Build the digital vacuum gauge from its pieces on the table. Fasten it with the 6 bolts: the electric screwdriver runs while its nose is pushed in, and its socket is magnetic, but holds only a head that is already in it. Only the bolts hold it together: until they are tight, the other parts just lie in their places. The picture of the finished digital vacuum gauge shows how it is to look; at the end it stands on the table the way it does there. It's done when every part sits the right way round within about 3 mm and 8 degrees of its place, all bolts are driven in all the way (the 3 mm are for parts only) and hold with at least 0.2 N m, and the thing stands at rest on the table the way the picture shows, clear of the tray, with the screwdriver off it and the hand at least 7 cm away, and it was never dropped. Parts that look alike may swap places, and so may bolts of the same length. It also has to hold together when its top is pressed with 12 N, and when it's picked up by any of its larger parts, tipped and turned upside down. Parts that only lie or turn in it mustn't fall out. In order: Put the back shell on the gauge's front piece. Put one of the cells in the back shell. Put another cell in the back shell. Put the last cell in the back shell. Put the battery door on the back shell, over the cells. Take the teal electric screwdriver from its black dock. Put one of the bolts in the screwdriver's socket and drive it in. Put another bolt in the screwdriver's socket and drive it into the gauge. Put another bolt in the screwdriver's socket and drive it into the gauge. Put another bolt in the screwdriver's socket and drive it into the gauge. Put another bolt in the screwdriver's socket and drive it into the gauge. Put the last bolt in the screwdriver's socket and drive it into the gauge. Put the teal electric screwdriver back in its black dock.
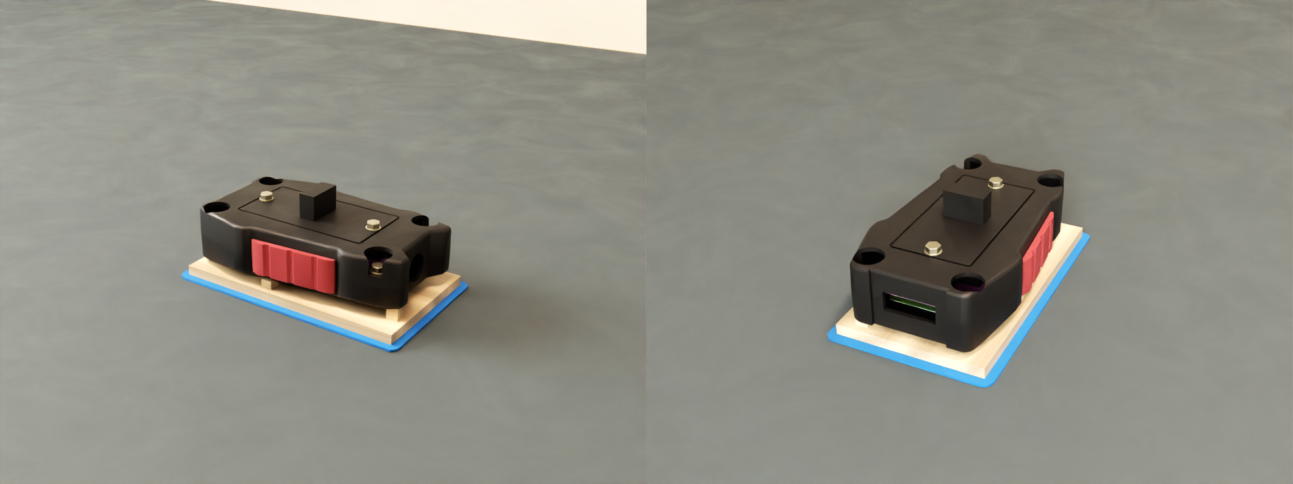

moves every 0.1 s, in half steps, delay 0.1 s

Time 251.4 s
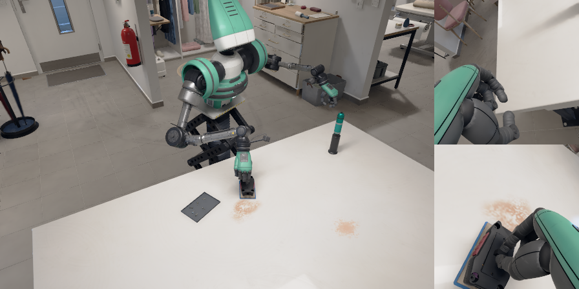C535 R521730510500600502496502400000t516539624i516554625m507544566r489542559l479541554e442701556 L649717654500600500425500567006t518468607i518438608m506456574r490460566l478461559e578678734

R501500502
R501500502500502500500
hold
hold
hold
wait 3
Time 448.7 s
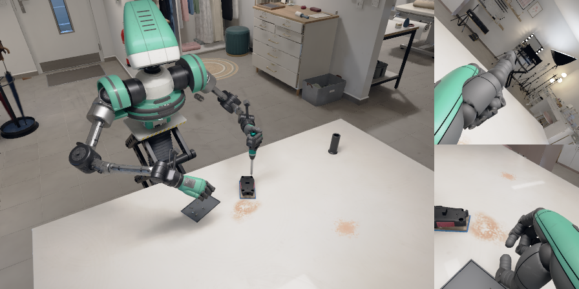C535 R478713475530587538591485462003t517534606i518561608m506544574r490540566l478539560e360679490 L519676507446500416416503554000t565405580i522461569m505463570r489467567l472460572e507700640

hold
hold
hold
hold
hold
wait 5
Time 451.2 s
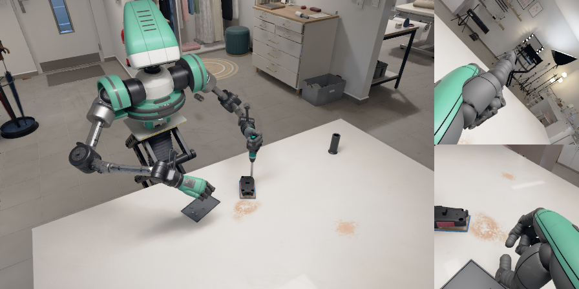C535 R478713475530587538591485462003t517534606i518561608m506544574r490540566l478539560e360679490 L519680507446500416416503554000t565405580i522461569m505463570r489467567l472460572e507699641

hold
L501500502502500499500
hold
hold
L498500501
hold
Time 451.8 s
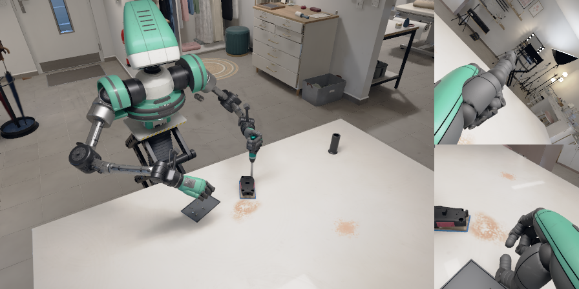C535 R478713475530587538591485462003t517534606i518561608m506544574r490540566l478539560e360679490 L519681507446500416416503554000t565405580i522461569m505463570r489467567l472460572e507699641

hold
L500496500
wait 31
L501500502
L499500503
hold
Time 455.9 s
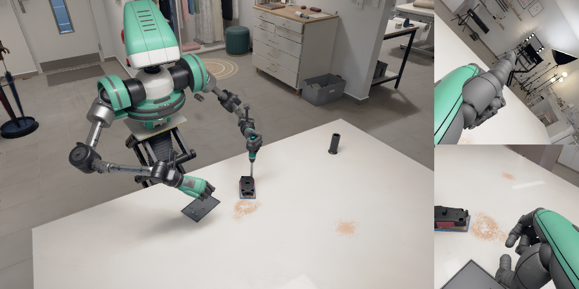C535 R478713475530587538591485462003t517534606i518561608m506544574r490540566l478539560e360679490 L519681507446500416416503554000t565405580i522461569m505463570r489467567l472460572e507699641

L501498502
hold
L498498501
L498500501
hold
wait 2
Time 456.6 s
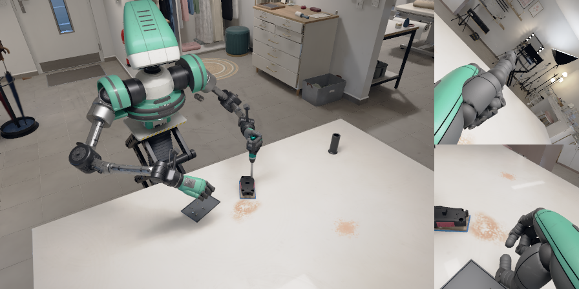C535 R478713475530587538591485462003t517534606i518561608m506544574r490540566l478539560e360679490 L519681507446500416416503554000t565405580i522461569m505463570r489467567l472460572e507699641

Le491508496
hold
hold
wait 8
L498502501
L498506501
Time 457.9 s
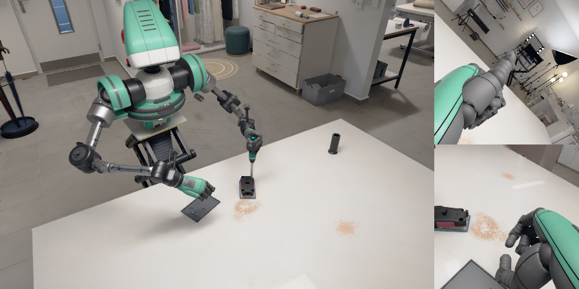C535 R478713475530587538591485462003t517534606i518561608m506544574r490540566l478539560e360679490 L519681507446500416416503554000t565405580i522461569m505463570r489467567l472460572e506700641

L500508500
L500506500
L500508500
hold
L500508500
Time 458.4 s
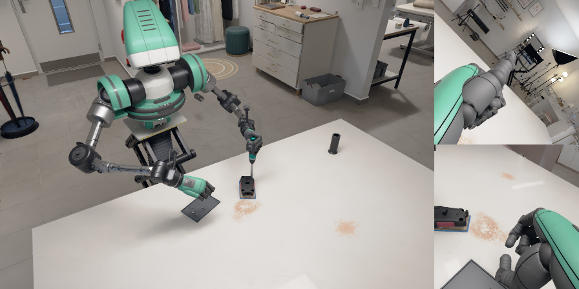C535 R478712475530587538591485462003t517534606i518561608m506544574r490540566l478539560e360679490 L519682507446501416416503554000t565405580i522461569m505463570r489467567l472460572e506699641

L500508500
hold
hold
L500508500
hold
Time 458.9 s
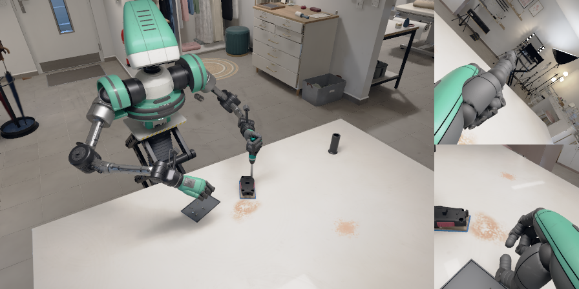C535 R478712475530587538591485462003t517534606i518561608m506544574r490540566l478539560e360679490 L519683507446501416416504554000t566405580i522461569m505463570r489467567l472460572e506699641

hold
L500508500
hold
hold
R500500500 L500508500
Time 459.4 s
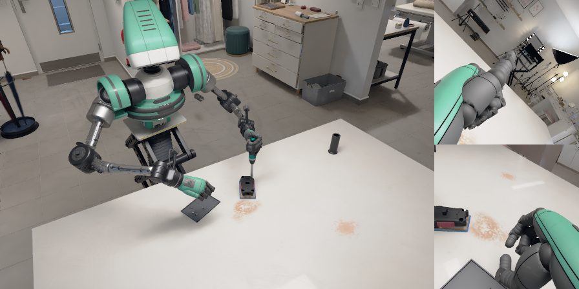C535 R478712475530587538591485462003t517534606i518561608m506544574r490540566l478539560e360679490 L519683507446501416416504554000t566405580i522461569m505463570r489467567l472460572e506699641

hold
hold
L500510500
hold
hold
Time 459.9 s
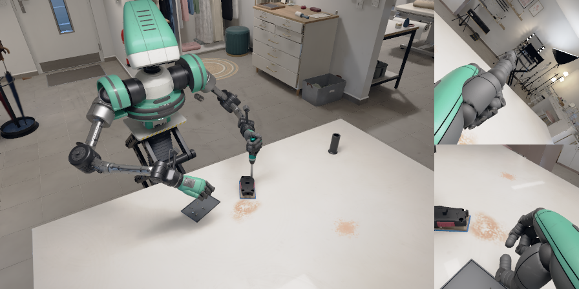C535 R478712475530587538591485462003t517534606i518561608m506544574r490540566l478539560e360679490 L519683507446501416416504554000t566405580i522461569m505463570r489467567l472460572e506699641

hold
hold
hold
hold
hold
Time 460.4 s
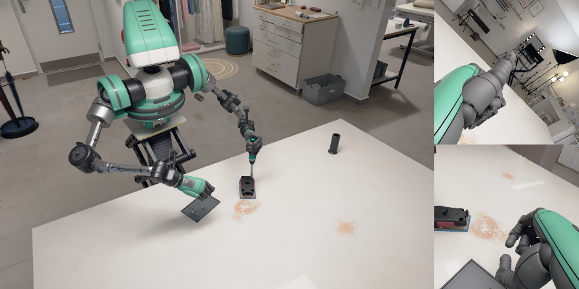C535 R478712475530587538591485462003t517534606i518561608m506544574r490540566l478539560e360679490 L519683507446501416416504554000t566405580i522461569m505463570r489467567l472460572e506699641

L500508500
hold
L500510500
hold
hold
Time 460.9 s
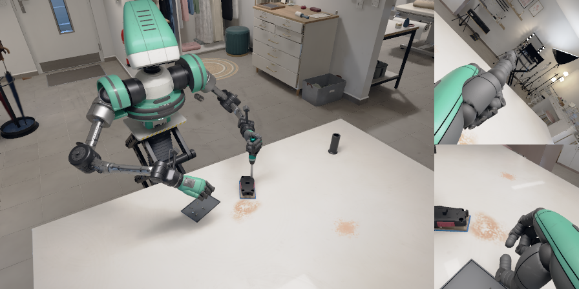C535 R478712475530587538591485462003t517534606i518561608m506544574r490540566l478539560e360679490 L519684507446501416416504554000t566405580i522461569m505463570r489467567l472460572e506699641

hold
hold
hold
hold
hold
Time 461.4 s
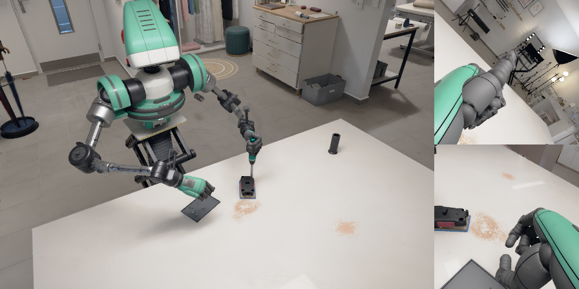C535 R478712475530587538591485462003t517534606i518561608m506544574r490540566l478539560e360679490 L519684507446501416416504554000t566405580i522461569m505463570r489467567l472460572e506699641

hold
hold
L501508502
hold
L500510500
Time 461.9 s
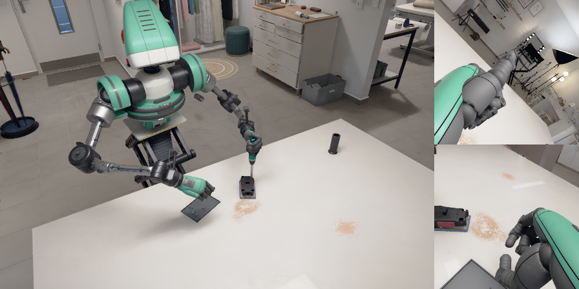C535 R478712475530587538591485462003t517534606i518561608m506544574r490540566l478539560e360679490 L519684507446501416416504554000t566405580i522461569m505463570r489467567l472460572e507699642

hold
hold
hold
hold
hold
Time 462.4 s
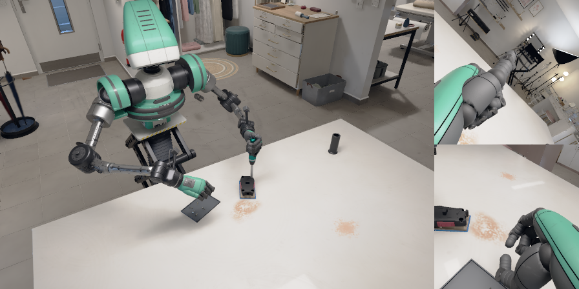C535 R478712475530587538591485462003t517534606i518561608m506544574r490540566l478539560e360679490 L519684507446501416416504554000t566405580i522461570m505463570r489467567l472460572e506699641

Ll500501498
hold
hold
Le476524491
hold
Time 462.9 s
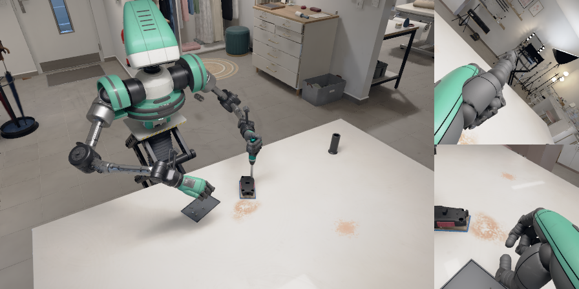C535 R478712475530587538591485462003t517534606i518561608m506544574r490540566l478539560e360679490 L519684507446501416416504554000t566405580i522461569m505463570r489467567l472461572e505701641

L500508500
hold
hold
hold
hold
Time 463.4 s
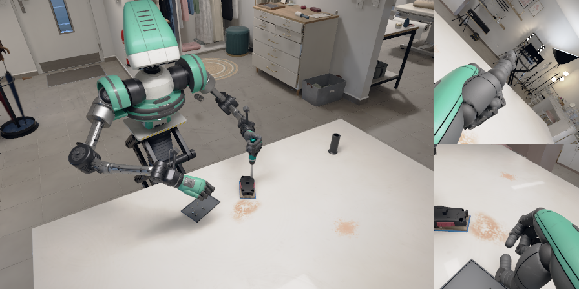C535 R478712475530587538591485462003t517534606i518561608m506544574r490540566l478539560e360679490 L519684507446501416416504554000t566405580i522461569m505463570r489467567l472461572e503702640

hold
hold
hold
hold
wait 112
R498502501498504504500i500499499 L500504500
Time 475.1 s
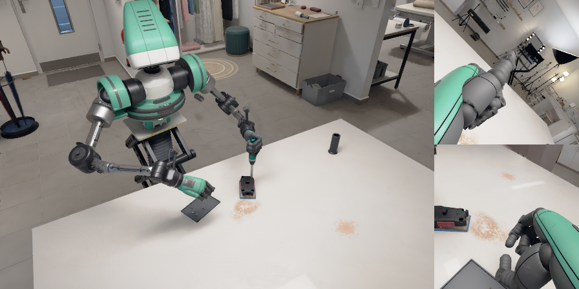C535 R478712475530587538591485462003t517534606i518561608m506544574r490540566l478539560e360679490 L519684507446501416416504554000t566405580i522461569m505463570r489467567l472461572e503702640

R493508504493514507500t501504499i501495498m500500499r500500499l500500499 L500496500
R486514508487528513500t502510495i502490495m500500497r500500497l501500497 L498488501
R481522512481540519500t502515492i503486492m500500497 L498484501
R478526514479550523500t501512493i502489494m500500497r500500497l501501497 L503476501
R473528514481556523500t501508497i501494498m500500497r500500497l501500498 L506470501r500499496
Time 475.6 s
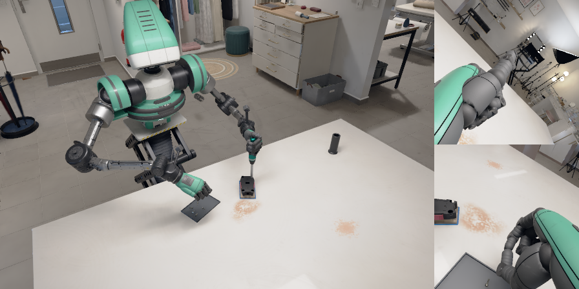C535 R475716476527594522582489444000t519541603i520553604m506544571r490540563l479539557e356678490 L519682507446501416416503554000t566405580i522461569m505463570r489467567l472461572e503703639

R472530515485560521500t499495503i499505504m500500502r500500502l500500502 L511468503
R468528513486562520500m500500502r500500502 L522462505
R468526513491564520500m500500502r500500502l500500503 L526460508
R470524512495564519500m500500502r500500502l500500502e552528508 L520466506r500499496
R474526511497564518500 L512476504
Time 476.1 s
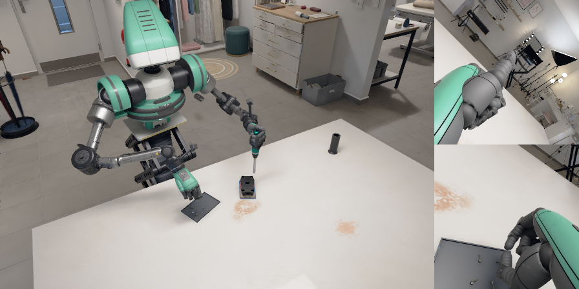C535 R466723478516599500543493410000t518537606i519557608m506544572r490540564l479539559e363686493 L523673508446500416416503554000t566405580i522461569m505463570r489467567l472461572e506701638

R472536508500564519500m500500502 L507488503
R472544508502560518500 Lm500498495
R476544507502552515500
R484540508501538513500
R487536506501520509500
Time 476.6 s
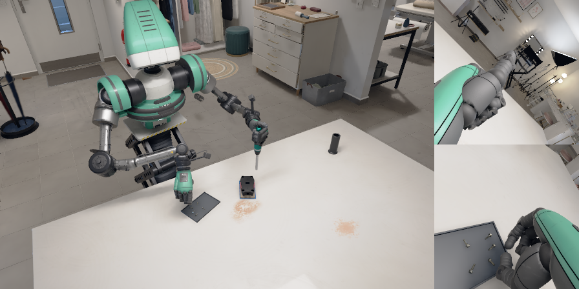C535 R459733480502600495495495400000t517536606i519558608m506543574r490540566l479539560e376693498 L524671508446500416416503554000t566405580i522461569m505463570r489468566l472461572e507700638

R493528504
R497516502
hold
R498500501
hold
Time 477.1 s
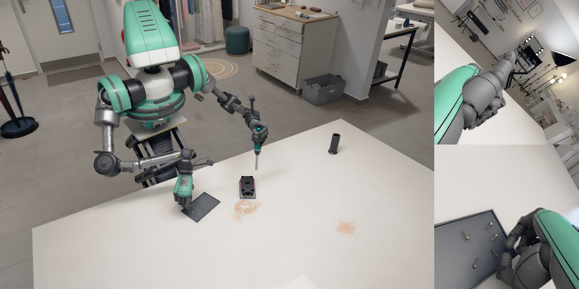C535 R458737481499600495490495401000t517536606i519558608m506543574r490540566l479539560e376695499 L524671508446500416416503554000t566405580i522461569m505464570r489468566l472461572e507700638

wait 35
R502504499502498499500e497494495
R504512500501492497500
R506518499499490498500
R504518500
R502514499500498500500
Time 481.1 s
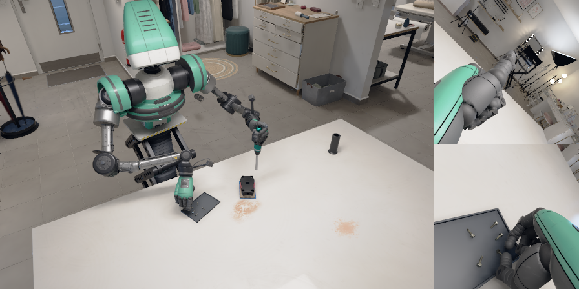C535 R459741480500600495495495400000t517536606i519558608m506543574r490540566l479539560e375694499 L524671508446500416416503554000t566405580i522461569m505464570r489468566l472461572e507700638

R500512500
R501508502
hold
R500500500
hold
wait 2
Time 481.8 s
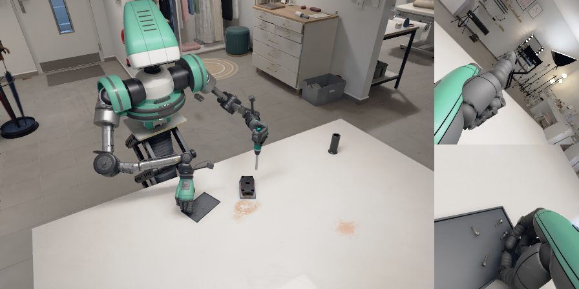C535 R459743480500600495495495400000t517536606i519558608m506543574r490540566l479539560e375695499 L524671508446500416416503554000t566405580i522461569m505464570r489468566l472461572e507700638

hold
R498500501
R498502501
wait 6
R500502500t500500501
hold
R498502501
hold
hold
hold
hold
Rt500501500i500498500
Rt500504500i500495500
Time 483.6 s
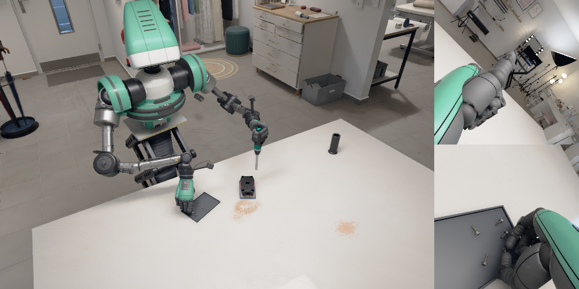C535 R459743480500600496495496400000t517537606i519558608m506543574r490540566l479539560e375695499 L524671508446500416416503554000t566405580i522461569m505464570r489468566l472461572e507700638

hold
Rt500504500i501495500
Rt500504500i500499500
Rt500501499i500498499
Rt501503497i501496497m500500498r500501498l500500498
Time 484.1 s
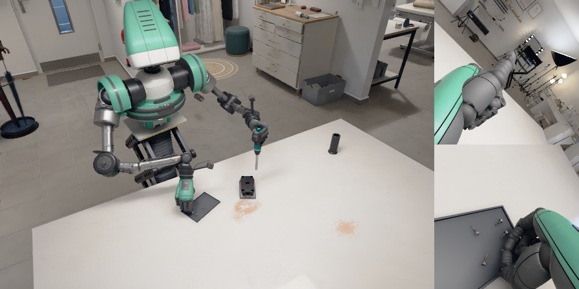C535 R459743480500600495495495400000t517540607i519553608m506543574r490540566l479539560e375695499 L524671508446500416416503554000t566405580i522461569m505464570r489468566l472461572e507700638

Rt501504497i501495497m500500497r500500497
Rt501505497i501494497m500500497r500500497l501500497
Rt501503499i501496498m500500497r500500497
Rm500500497r500500497l501500498
Rm500500497l500500498
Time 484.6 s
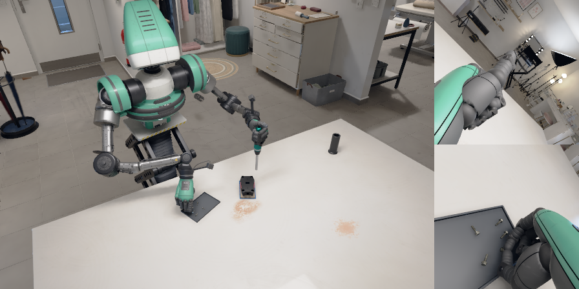C535 R459743480500600495495495400000t518540606i519553608m506544570r490540562l479539556e375695499 L524671508446500416416503554000t566405580i522461569m505464570r489468566l472461572e507700638

Rm500500497r500501498l500501498
hold
Rr500502499
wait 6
R499496498
R499486498
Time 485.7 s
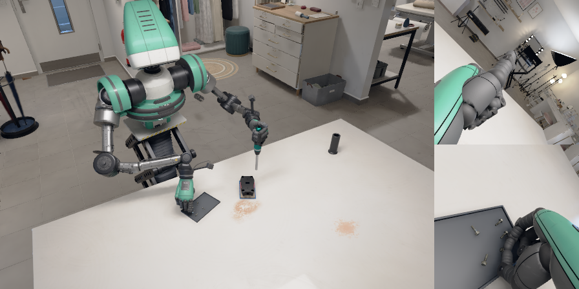C535 R459743480500600495495495400000t518540606i520553608m506544567r490542559l479540554e375695499 L524671508446500416416503554000t566405580i522461569m505464570r489468566l472461572e507700638

R499478498t501502499m500501499r500500499l500501499
R500478500t500502499i500497498
R498484501
hold
Ri500498499m500500501l500499500
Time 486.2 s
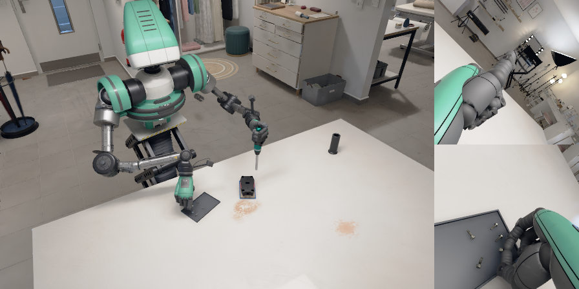C535 R459739480500600495495495400000t518540606i519552608m506545566r490542559l479541553e375694498 L524671508446500416416503554000t566405580i522461569m505464570r489468566l472461572e507700638

Rt500501500r500500501l500499501
hold
hold
Rt501502499m500499501
hold
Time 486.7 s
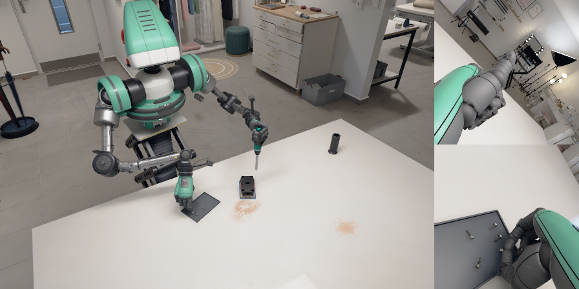C535 R459739480500600495495495400000t518540606i519553608m506544567r490542559l478540554e375694498 L524671508446500416416503554000t566405580i522461569m505464570r489468566l472461572e507700638

hold
Rr500500501
hold
hold
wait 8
Rt500501499
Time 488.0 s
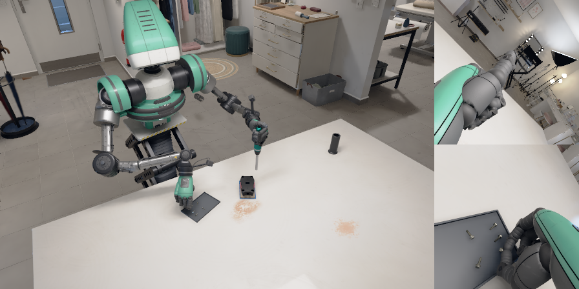C535 R459739480500600495495495400000t518540606i519553608m506544567r490542560l478540554e375694498 L524671508446500416416503554000t566405580i522461569m505464570r489468566l472461572e507700638

hold
hold
hold
Rt500502500
hold
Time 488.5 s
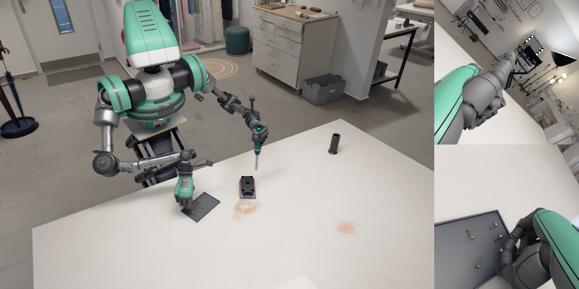C535 R459739480500600495495495400000t518540606i519552608m506544567r490542560l478540554e375694498 L524671508446500416416503554000t566405580i522461569m505464570r489468566l472461572e507700638

hold
hold
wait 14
Ri501497498
hold
hold
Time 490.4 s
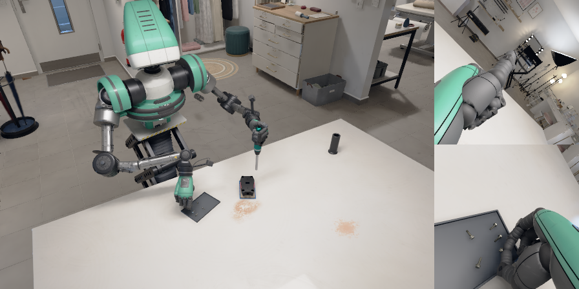C535 R459739480500600495495495400000t518540606i519553608m506544567r490542560l478540554e375694498 L524671508446500416416503554000t566405580i522461569m505464570r489468566l472461572e507700638

hold
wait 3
R499494498499496498500 L500496496499500503500
R499486498500494496500 L498492489498502508500
R500476496499488494500 L499488484494504518500r500499495
R499470494498484489500 L500488481492504526500
